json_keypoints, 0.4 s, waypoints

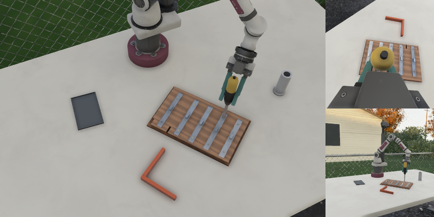R 432 105 148, 38 -49 -78, -79 -62 0, 32. Camera 942 -367 1071, -51 23 -83, 42 91 0
{"arm": {"points": [385.7, 163.1, 242.1, 452.5, 120.8, 148.2, 411.2, 88.5, 148.0]}}

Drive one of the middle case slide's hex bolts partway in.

{"arm": {"points": [385.1, 162.6, 253.7, 439.1, 110.3, 159.7, 423.4, 98.0, 159.6]}}
